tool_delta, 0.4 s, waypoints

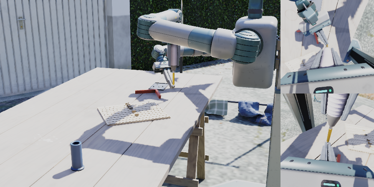R 171 546 1933, 27 61 -75, -94 0 -34, 2. L 176 417 1917, 0 100 0, 100 0 5, 35. Base. Camera 618, 0 29 96, 100 2 0

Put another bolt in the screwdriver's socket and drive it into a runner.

R501500500500502500498 L499500491500500500465 B500500500
